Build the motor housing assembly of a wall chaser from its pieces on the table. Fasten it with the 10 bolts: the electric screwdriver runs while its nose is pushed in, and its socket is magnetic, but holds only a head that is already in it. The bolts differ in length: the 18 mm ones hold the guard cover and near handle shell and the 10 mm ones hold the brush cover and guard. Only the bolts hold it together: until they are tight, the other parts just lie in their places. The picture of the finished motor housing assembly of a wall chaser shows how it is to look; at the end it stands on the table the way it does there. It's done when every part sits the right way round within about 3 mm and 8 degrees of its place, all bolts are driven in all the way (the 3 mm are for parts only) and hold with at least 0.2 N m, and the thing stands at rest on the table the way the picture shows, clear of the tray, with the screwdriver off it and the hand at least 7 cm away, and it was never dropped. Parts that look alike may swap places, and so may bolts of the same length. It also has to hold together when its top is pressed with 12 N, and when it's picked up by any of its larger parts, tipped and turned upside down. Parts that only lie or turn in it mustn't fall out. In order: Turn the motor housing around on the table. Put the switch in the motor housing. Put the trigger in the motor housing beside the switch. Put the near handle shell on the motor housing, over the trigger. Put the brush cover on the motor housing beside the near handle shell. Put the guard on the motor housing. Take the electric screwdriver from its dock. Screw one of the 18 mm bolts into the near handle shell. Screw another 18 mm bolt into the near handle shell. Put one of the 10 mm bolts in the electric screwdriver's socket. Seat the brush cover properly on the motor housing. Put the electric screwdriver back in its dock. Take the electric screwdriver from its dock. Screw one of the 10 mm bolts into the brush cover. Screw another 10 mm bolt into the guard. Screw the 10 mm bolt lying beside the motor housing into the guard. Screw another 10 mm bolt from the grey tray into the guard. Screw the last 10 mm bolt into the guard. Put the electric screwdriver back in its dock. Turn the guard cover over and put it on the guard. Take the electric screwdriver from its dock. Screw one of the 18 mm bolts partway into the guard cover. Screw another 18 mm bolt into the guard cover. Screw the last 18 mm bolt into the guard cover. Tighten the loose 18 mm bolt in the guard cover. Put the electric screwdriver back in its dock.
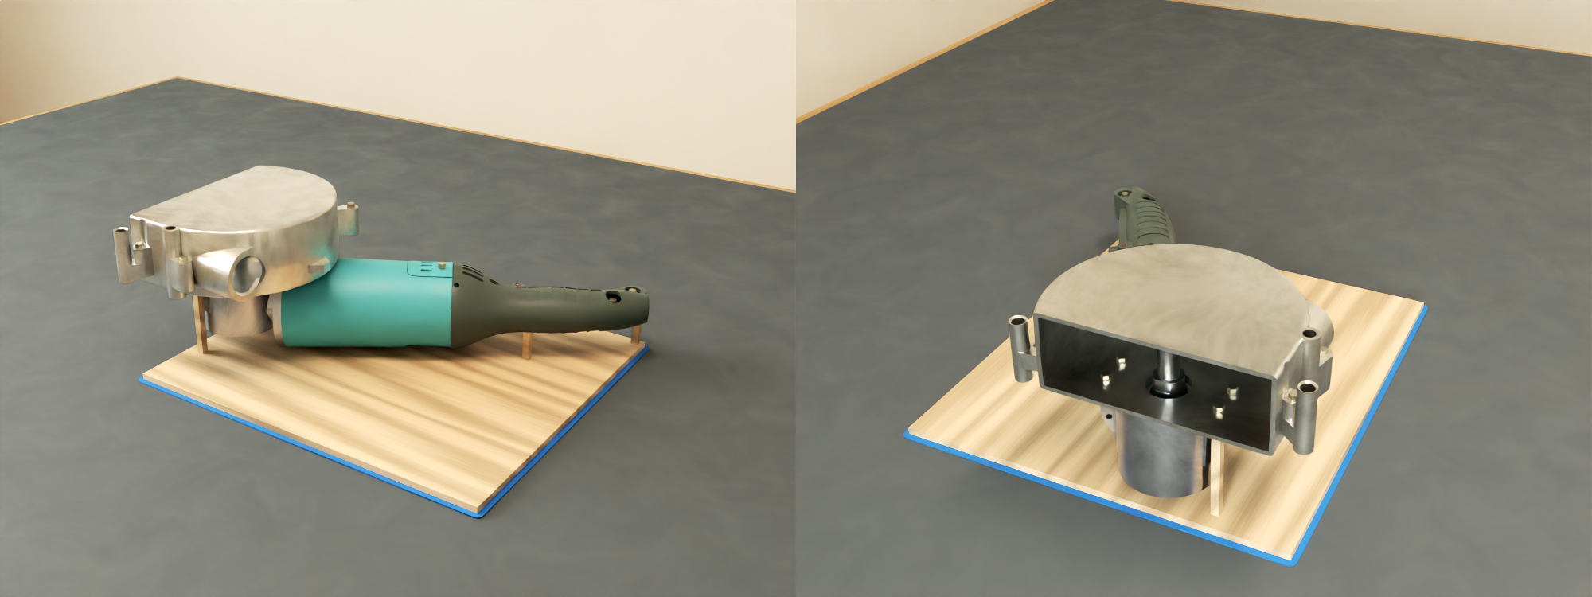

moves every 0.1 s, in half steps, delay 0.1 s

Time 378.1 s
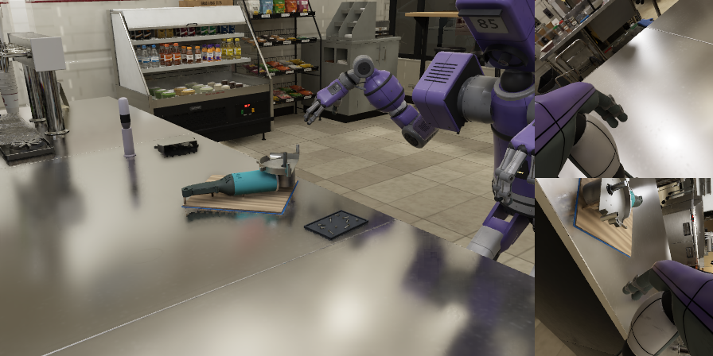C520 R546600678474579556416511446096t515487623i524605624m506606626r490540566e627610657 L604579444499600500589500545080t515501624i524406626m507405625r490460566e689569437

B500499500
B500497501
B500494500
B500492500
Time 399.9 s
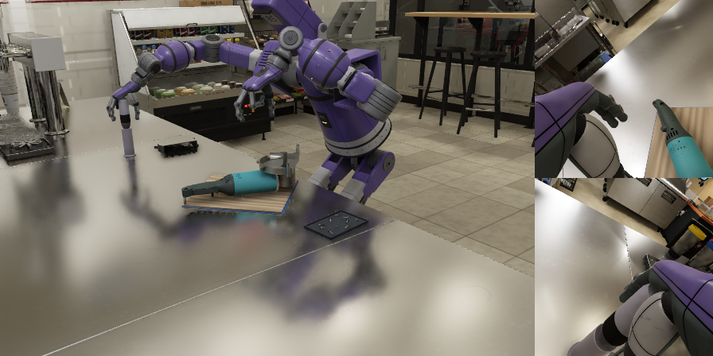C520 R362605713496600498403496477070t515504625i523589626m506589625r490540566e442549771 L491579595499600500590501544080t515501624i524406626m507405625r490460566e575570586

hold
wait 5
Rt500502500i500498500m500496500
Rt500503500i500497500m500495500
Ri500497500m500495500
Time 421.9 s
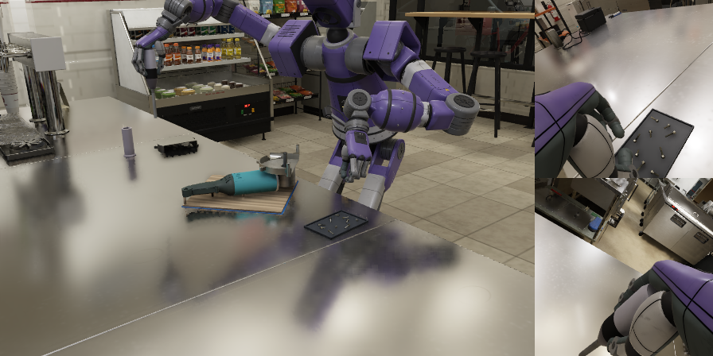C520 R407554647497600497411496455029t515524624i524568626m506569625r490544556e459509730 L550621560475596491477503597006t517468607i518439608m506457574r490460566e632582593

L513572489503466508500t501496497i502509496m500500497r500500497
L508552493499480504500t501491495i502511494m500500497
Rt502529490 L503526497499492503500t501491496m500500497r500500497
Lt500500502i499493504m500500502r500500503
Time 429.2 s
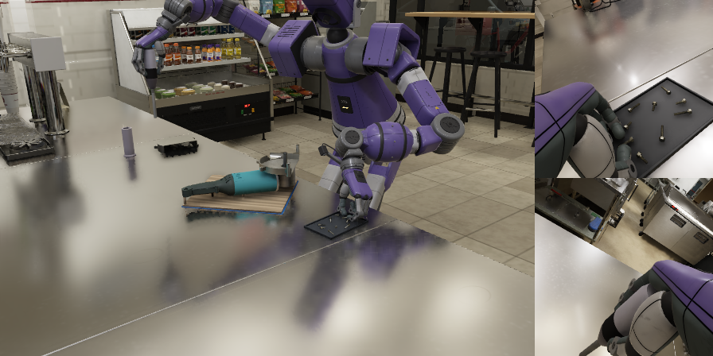C520 R407554647497600497411496455029t515524624i524568626m506569624r490544556e459509730 L551644557472595487455499589002t518465606i518440608m506457574r490460566e627599602

hold
Li501505500
Li500505500
Lt500499500
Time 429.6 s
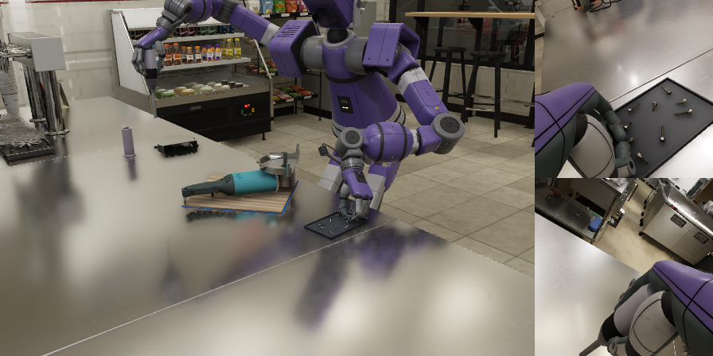C520 R407554647497600497411496455029t515524624i524568626m506569624r490544556e459509730 L551644557472595487455499589000t518461606i519446608m506457574r490460566e627599602

Lt500497500i500503500
Lt500499500
Lt500498498i501503498m500500499r500500499
Lt501493495i502508495m500500497r500500497
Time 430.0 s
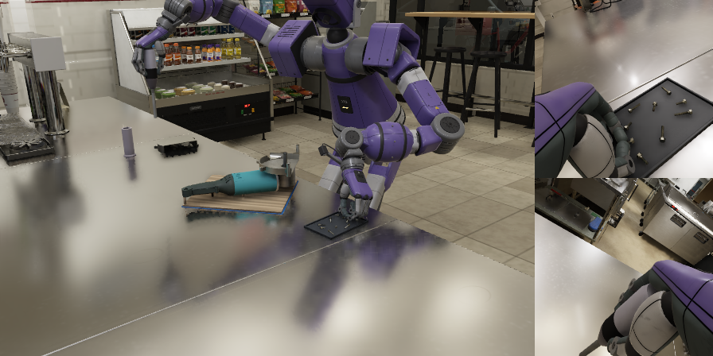C520 R407554647497600497411496455029t515524624i524568626m506569624r490544556e459509730 L551644557472595487455499589000t518461606i519448608m506457574r490460566e627599602

Lt501489493i502511492m500500497
Lm500500497r500500497e493534528
Lt502488493m500500497r500500497
Li501511493m500500497r500500497
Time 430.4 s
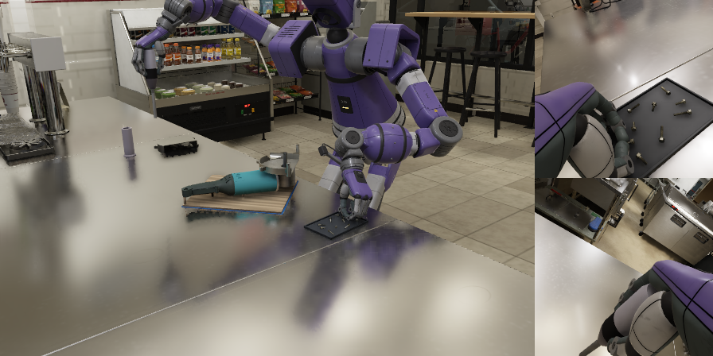C520 R407554647497600497411496455029t515524624i524568626m506569624r490544556e459509730 L551645557472595487455499589000t517460606i520448608m506457570r490459563e626601604

Lm500500497r500500497
Lm500500497r500499497
Lm500500497
Lm500500497r500499498
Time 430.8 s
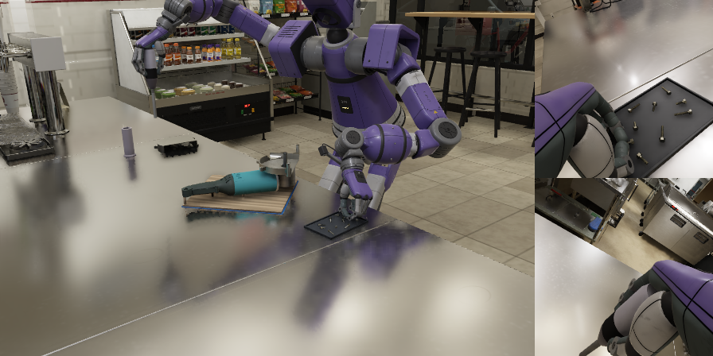C520 R407554647497600497411496455029t515524624i524568626m506569624r490544556e459509730 L551644557472595487455499589000t517460606i519448608m506457566r490459559e626603605

Lm500499498r500499498
Lm500499498
Lm500499499r500499499
Lm500499499
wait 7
Lt503488493
hold
hold
hold
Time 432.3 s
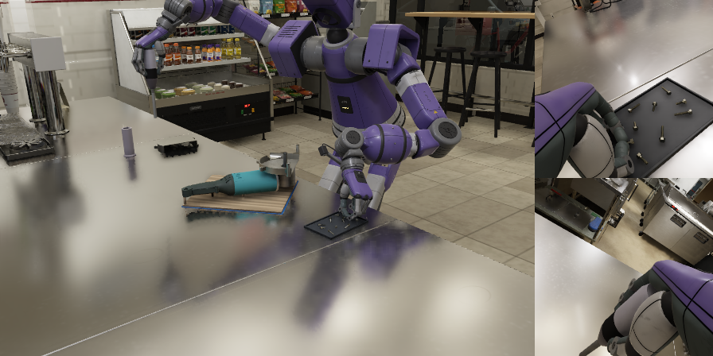C520 R407554647497600497411496455029t515524624i524568626m506569624r490544556e459509730 L551644557472595487455499589000t517460606i519448608m506455563r490457556e626603605

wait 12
Lt504488493
hold
hold
hold
hold
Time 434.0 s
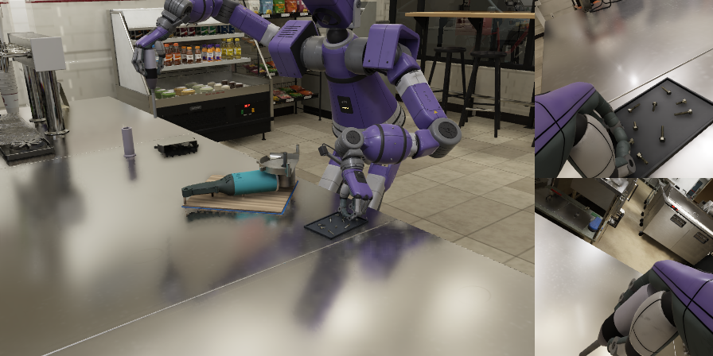C520 R407554647497600497411496455029t515524624i524568626m506569624r490544556e459509730 L551644557472595487455499589000t518461606i519448608m506455563r490457556e626603605

hold
hold
Lt502488493
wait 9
Ri497482495
hold
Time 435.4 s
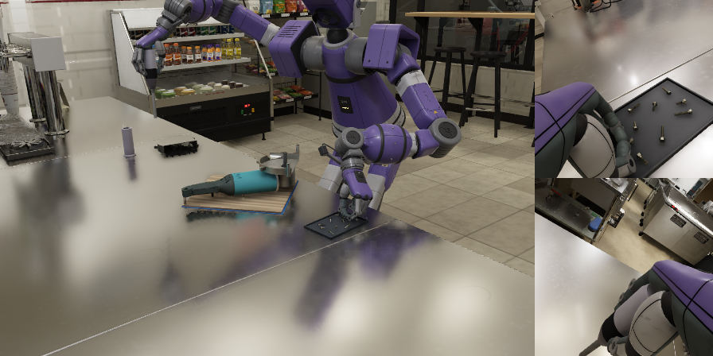C520 R407554647497600497411496455029t515524624i524568626m506569624r490544556e459509730 L551644557472595487455499589000t519461606i519448608m506455563r490457556e626603605

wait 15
Lt501488493
hold
hold
hold
hold
hold
hold
hold
hold
hold
hold
hold
hold
Ri498482494
hold
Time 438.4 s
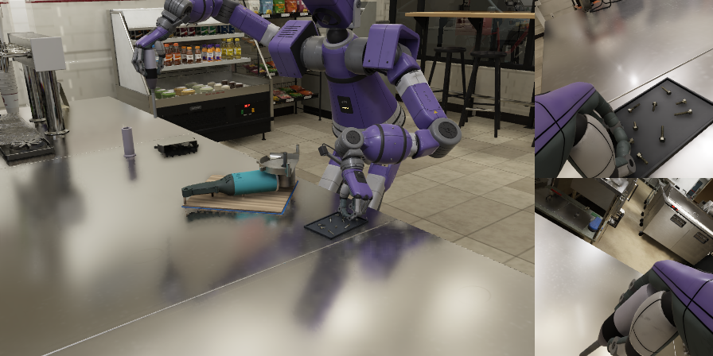C520 R407554647497600497411496455030t515524624i523568626m506569624r490544556e459509730 L551644557472595487455499589000t519461606i519448608m506455563r490457556e626603605

hold
hold
hold
hold
hold
hold
hold
hold
hold
hold
hold
hold
hold
hold
hold
hold
hold
hold
hold
hold
hold
hold
hold
hold
hold
hold
hold
hold
hold
hold
hold
hold
hold
hold
hold
hold
hold
Rt503529490
hold
hold
hold
hold
hold
hold
hold
hold
hold
hold
Lt500488493
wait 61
Rt504529490
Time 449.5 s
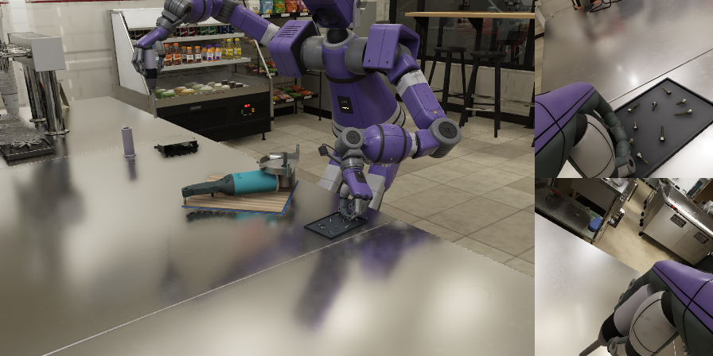C520 R407554647497600497411496455029t515524624i524568626m506569624r490544556e459509730 L551644557472595487455499589000t518461606i519448608m506455563r490457556e626603605

hold
hold
Rt502529490
hold
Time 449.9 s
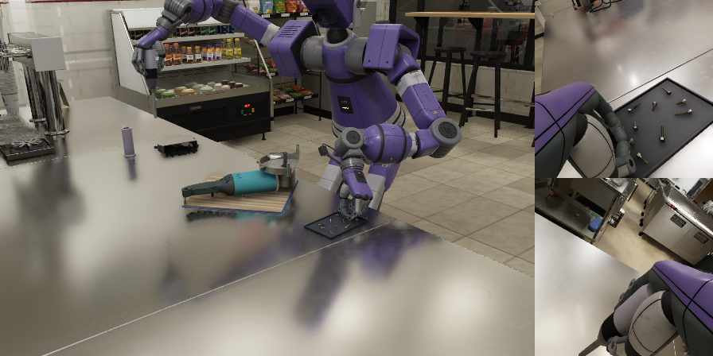C520 R407554647497600497411496455030t516524624i524568626m506569624r490544556e459509730 L551644557472595487455499589000t518461606i519448608m506455563r490457556e626603605

hold
hold
Lt500488492
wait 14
Rt502529490
hold
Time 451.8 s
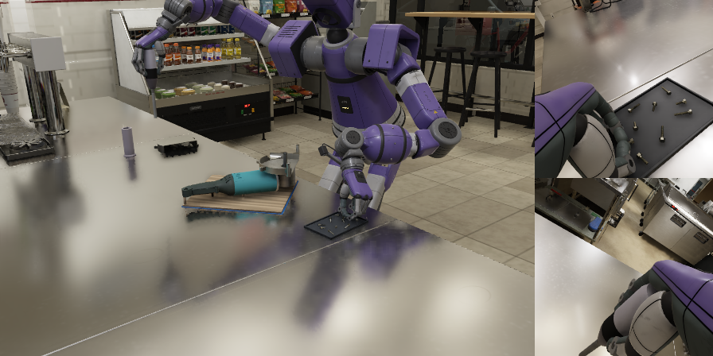C520 R407554647497600497411496455029t516524624i524568626m506569624r490544556e459509730 L551644557472595487455499589000t518461606i519448608m506455563r490457556e626603605

hold
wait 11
Rt502529490
hold
hold
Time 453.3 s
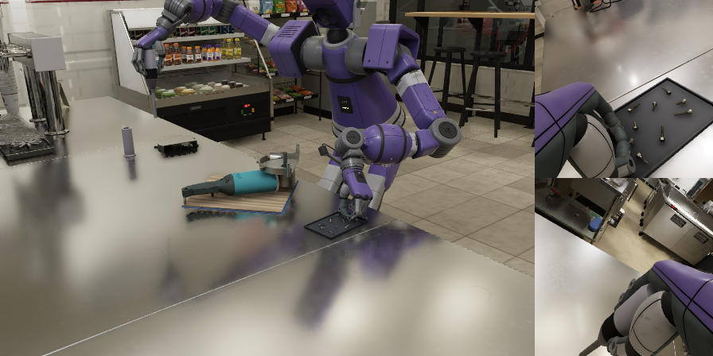C520 R407554647497600497411496455029t515524624i524568626m506569624r490544556e459509730 L551644557472595487455499589000t518461606i519448608m506455563r490457556e626603605

hold
hold
hold
Rm499488496
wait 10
Lt499488492
hold
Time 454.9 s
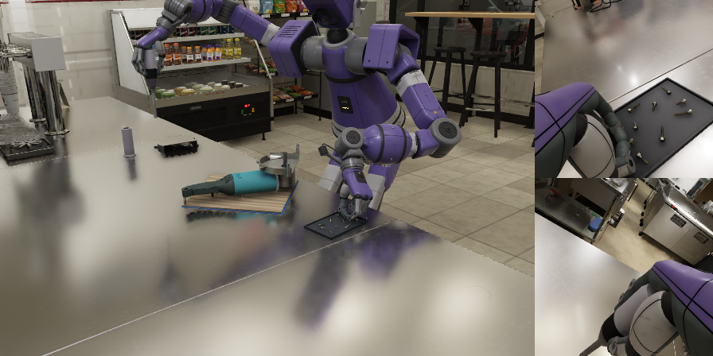C520 R407554647497600497411496455029t515524624i524568626m505569625r490544556e459509730 L551644557472595487455499589000t518461606i519448608m506455563r490457556e626603605

hold
Rt502529490
hold
hold
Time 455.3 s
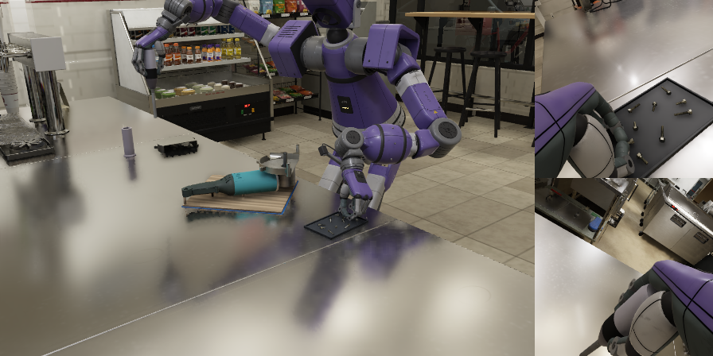C520 R407554647497600497411496455029t515524624i524568626m505569625r490544556e459509730 L551644557472595487455499589000t517461606i519448608m506455563r490457556e626603605

hold
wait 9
Rm501488495
hold
hold
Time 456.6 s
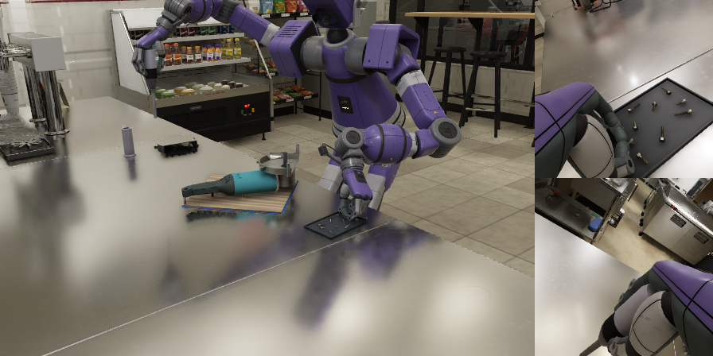C520 R407554647497600497411496455029t515524624i524568626m506569625r490544556e459509730 L551644557472595487455499589000t517461606i519448608m506455563r490457556e626603605

hold
Lt501488493
hold
hold
Lt501488492
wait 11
Rt503529490
hold
hold
hold
Rm499488495
hold
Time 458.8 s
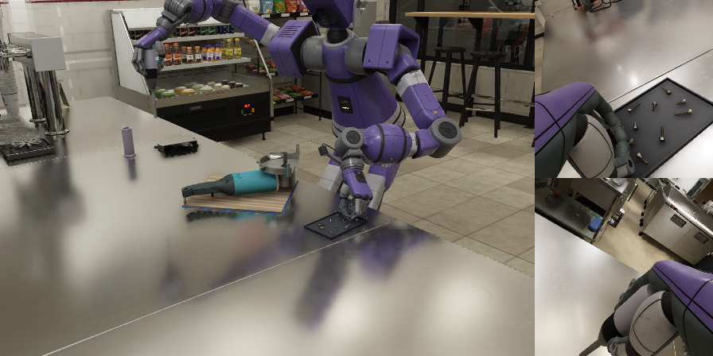C520 R407554647497600497411496455029t515524624i524568626m507569624r490544556e459509730 L551644557472595487455499589000t517461606i519448608m506455563r490457556e626603605

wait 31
Lt502488492
hold
hold
hold
hold
hold
hold
hold
hold
hold
hold
hold
hold
hold
hold
hold
hold
hold
hold
hold
hold
hold
hold
hold
hold
hold
Ri498482494
R499496504
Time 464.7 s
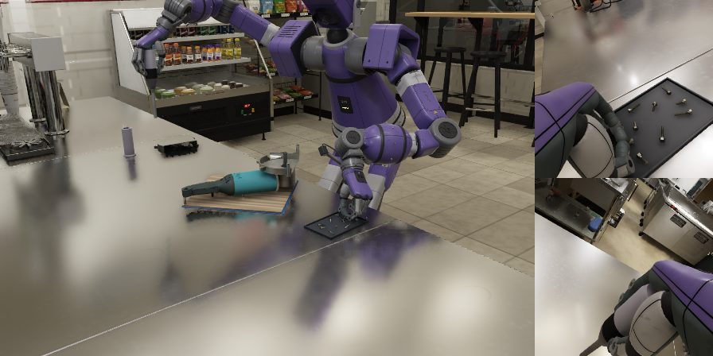C520 R407554647497600497411496455029t515524624i524568626m506569624r490544556e459509730 L551644557472595487455499589000t518461606i519448608m506455563r490457556e626603605

R495494517
R492492535500502500500i497482494
R488492555
R488494572
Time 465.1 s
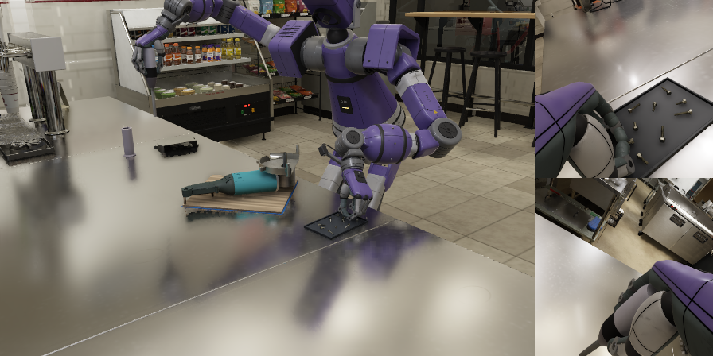C520 R406553651497600497411496455029t515524624i524568626m506569624r490544556e459510733 L551644557472595487455499589000t518461606i519448608m506455563r490457556e626603605

R488498583
R492504588502500499500e509538571
R498512588501496497500t504529491
R507520583501494497500
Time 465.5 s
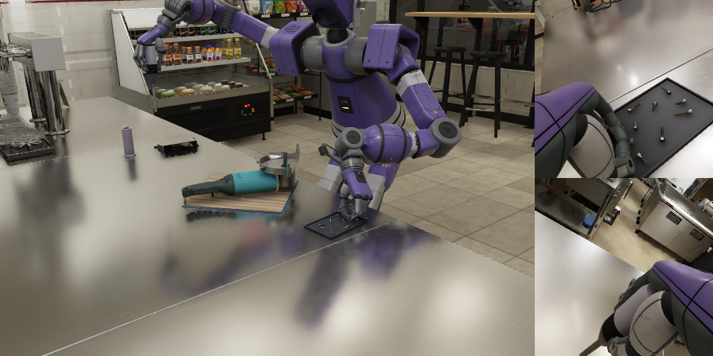C520 R403554671497600497411496455029t515524624i524568626m506569624r490544556e461520752 L551644557472595487455499589000t518461606i519448608m506455563r490457556e626603605

R514530572504490499500e508578561
R521536556504486499500
R525538538502482499500
R527538520502480499500t503529490
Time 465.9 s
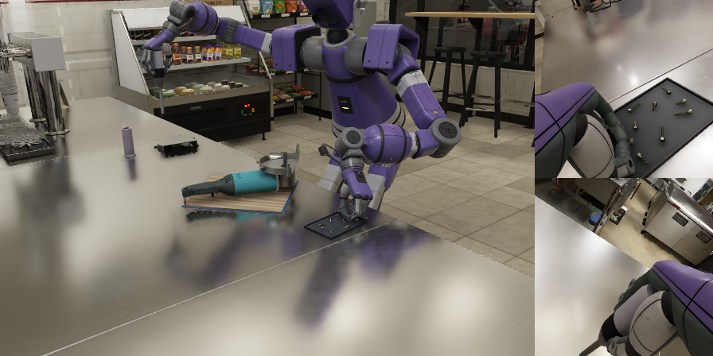C520 R406560684498600498414497449029t515524625i524568626m506569624r490544556e461535761 L551644557472595487455499589000t518461606i519448608m506455563r490457556e626603605

R530536506503478497500e493602492
R543538489503470497500 Le501500502
R565542457502450499500
R566532442502448499500e498532484
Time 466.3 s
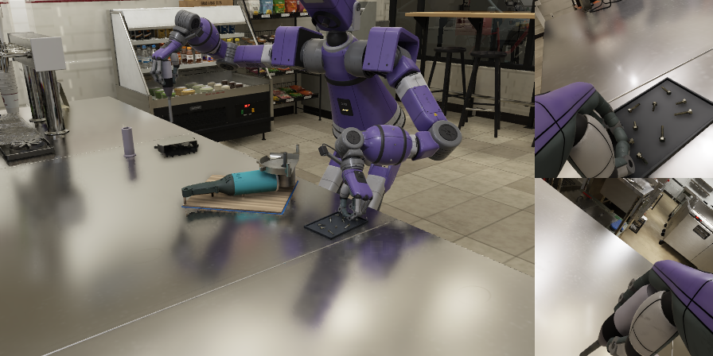C520 R413569686499600498425498434029t515524624i524568626m506569624r490544556e460560760 L551644557472595487455499589000t518461606i519448608m506455563r490457556e626604605

R550522450504462499500e491516480
R535502462502474499500e488516473
R527500469499478498500e489520470
R522494473499482498500t502529490e490516472
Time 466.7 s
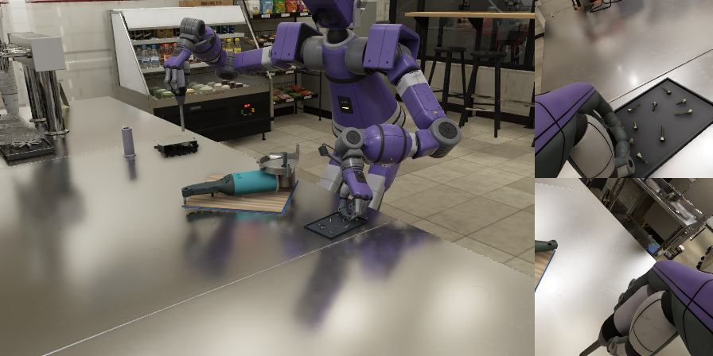C520 R425574674499600500450499414029t515524624i524568626m506569624r490544556e458567753 L551644557472595487455499589000t518461606i519448608m506455563r490457556e626602605

R518498479502486499500
R513496484500490500500e494510483
R508496493
hold
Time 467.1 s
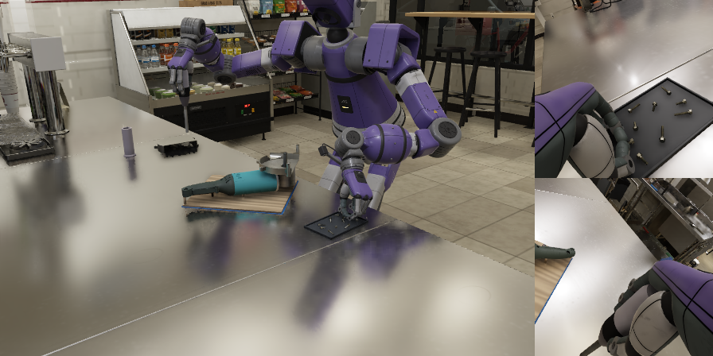C520 R428573671500600500458500409029t515524624i524568626m506569624r490544556e456568750 L551644557472595487455499589000t518461606i519448608m506455563r490457556e626603605

R500496500
hold
hold
R500498500
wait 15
Rm501488496
Ri497481494 Lt502488492
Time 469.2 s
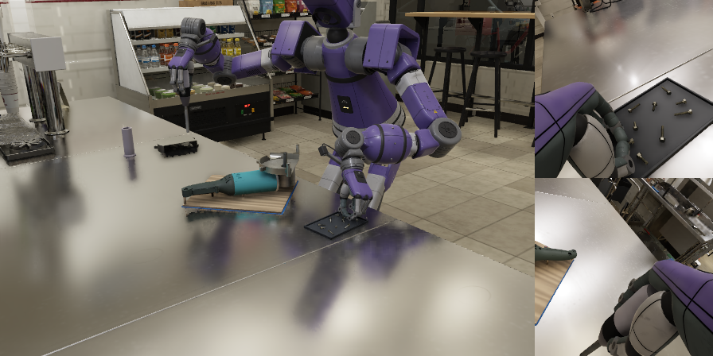C520 R428573670500600500458500409029t515524624i524568626m506569624r490544556e456569749 L551644557472595487455499589000t518461606i519448608m506455563r490457556e626603605

hold
hold
hold
hold
hold
hold
Rt503529490
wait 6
Rm499488495
Rt504529490
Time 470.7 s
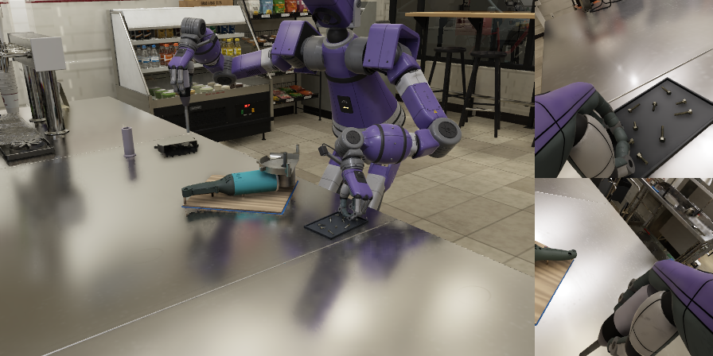C520 R428573670500600500458500409029t515524624i524568626m507569625r490544556e456569749 L551644557472595487455499589000t518461606i519448608m506455563r490457556e626603605

hold
hold
hold
hold
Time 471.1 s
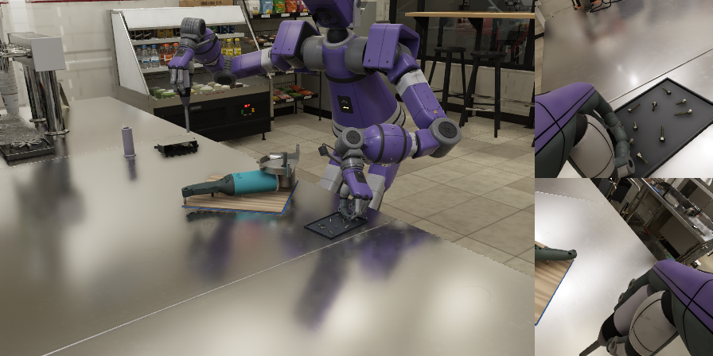C520 R428573670500600500458500409029t516524624i524568626m506569624r490544556e456569749 L551644557472595487455499589000t518461606i519448608m506455563r490457556e626603605

hold
Rt502529490
Lt503488492
hold
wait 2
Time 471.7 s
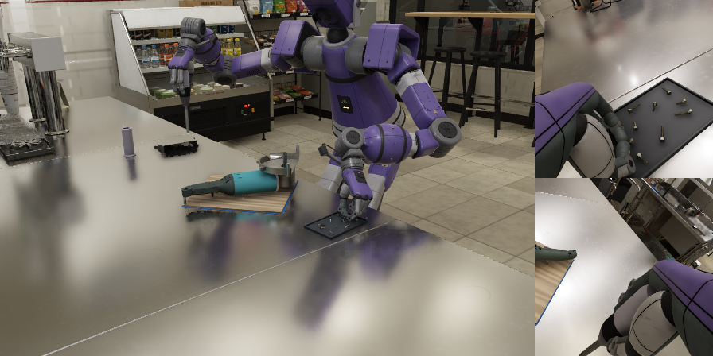C520 R428573670500600500458500409029t515524624i524568626m506569624r490544556e456569749 L551644557472595487455499589000t518461606i519448608m506455563r490457556e626603605

hold
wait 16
Lt501487492
hold
hold
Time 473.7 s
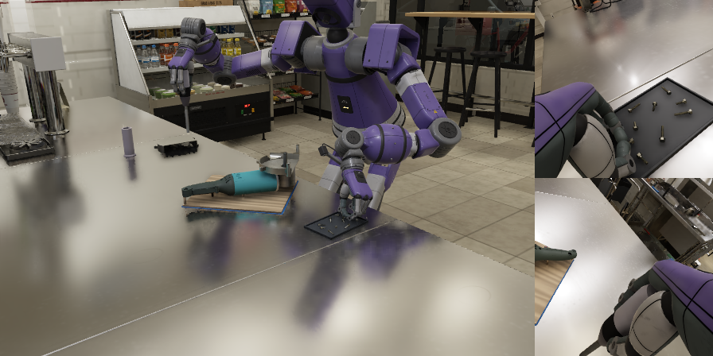C520 R428573670500600500458500409029t515524624i524568626m506569624r490544556e456569749 L551644557472595487455499589000t519461606i519448608m506455563r490457556e626603605

R506498487501506496500 L500496500
R515500467500516487500 L503486501
R527502441499528479500 L504468499
R539502420498540471500 L504450499
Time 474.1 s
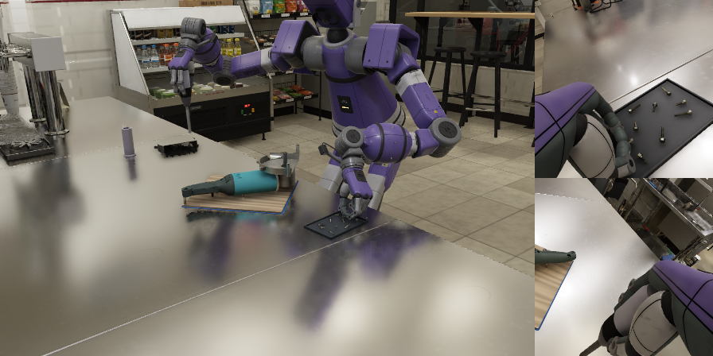C520 R431574665506600499451503413029t515524624i524568626m506569624r490544556e454570742 L551642557472595487455499589000t518461606i519448608m506455563r490457556e626602605

R547502408498548465500e478512404 L490438497501508504500
R551504407498550465500e483494419 L469438496507526508500
R550506405498552465500e486482426 L447444500512540515500
R543506403498552465500e491486424 L431458504513550519500
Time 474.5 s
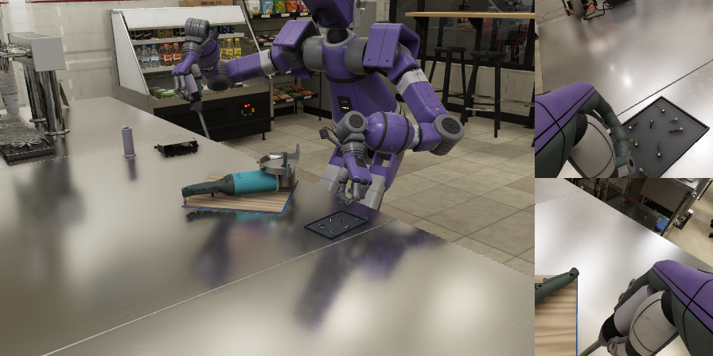C520 R440575648528596493429516432029t515524624i524568626m506569624r490544556e450571727 L548631557469595492463496593000t518461606i519448608m506455563r490457556e626599602

R543510401497554463500e496492419 L420466508516556520500
R545508409495552463500e500494425 L419466506516556522500
R550506409495552463500e505494428 L417466507517556524500
R548504410497550463500e509492426 L417470505516556522500
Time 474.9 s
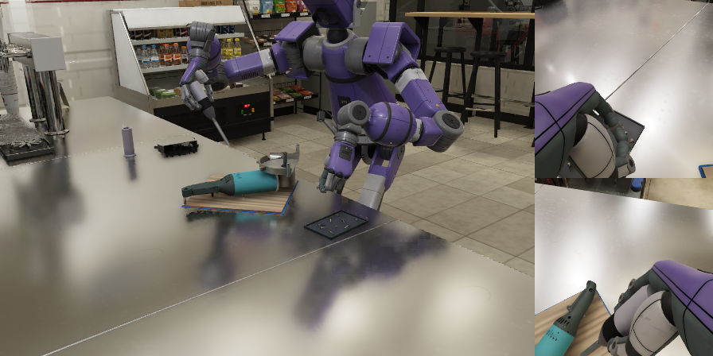C520 R451577626548585477415537463029t515524624i524568626m506569624r490544556e449568710 L531623559457589517503482598000t518461606i519448608m506455563r490457556e623595597

R547506406497552463500 L414472504515558522500
R544510405497552463500 L417474505515556522500
R545508407498550465500 L419472506516554522500
R543510414497544469500 L420472504516554522500
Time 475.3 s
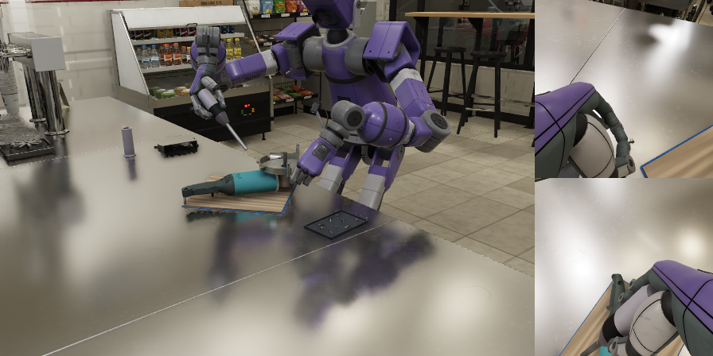C520 R462578605557569455421561494029t514524624i524568626m506569624r490544556e453569693 L513616561457578545546476586000t518461606i519448608m506455563r490457556e610594592

R537512433498532477500t504528490 L427472503514548520500
R523514464498516490500 L448478504509536514500
R513510484 L468484505505522509500
R507504495 L487492505501510504500
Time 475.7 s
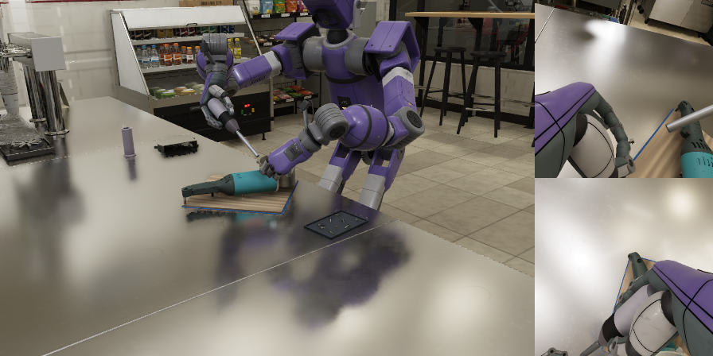C520 R470581590555559441433574511029t515524624i524568626m506569624r490544556e460572680 L498609562468566568577477560000t518461606i519448608m506455563r490457556e589588589

R506500498
Rt504528491 L500500500
R502500499
hold
